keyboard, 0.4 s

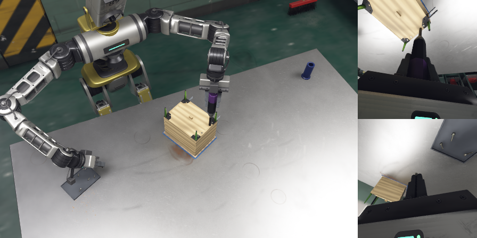R -342 1296 665, 50 82 29, -86 43 27, 2. L 123 1081 822, -3 95 -31, 99 -1 -12, 34. Base. Camera 2148, -1 82 57, 100 1 0

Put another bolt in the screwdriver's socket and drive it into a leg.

R> d25 r9 w12 k5 q12 l9 x1 L> x10
